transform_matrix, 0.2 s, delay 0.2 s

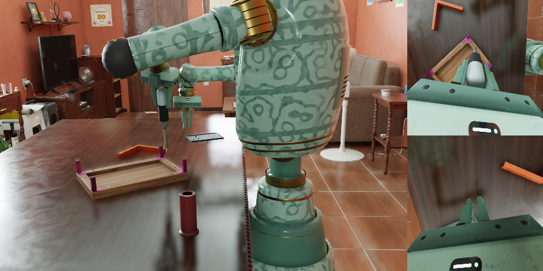R 450 -258 88, -7 24 -97, 88 46 5, 11. L 390 63 245, 11 -29 -95, -99 3 -12, 32. Base. Camera -227 1250 483, 36 -90 -26, -93 -37 -3
right matrix: -0.461 0.884 -0.073 0.450 0.852 0.465 0.241 -0.258 0.247 0.049 -0.968 0.088; gripper: 0.011
left matrix: -0.060 -0.992 0.108 0.390 -0.955 0.026 -0.295 0.063 0.290 -0.121 -0.949 0.245; gripper: 0.032
base: 0.000 0.000 0.000

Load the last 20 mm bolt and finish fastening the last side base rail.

right matrix: -0.630 0.775 -0.037 0.455 0.772 0.631 0.077 -0.340 0.083 0.020 -0.996 0.071; gripper: 0.009
left matrix: 0.228 -0.973 0.037 0.367 -0.970 -0.231 -0.081 0.052 0.087 -0.017 -0.996 0.251; gripper: 0.023
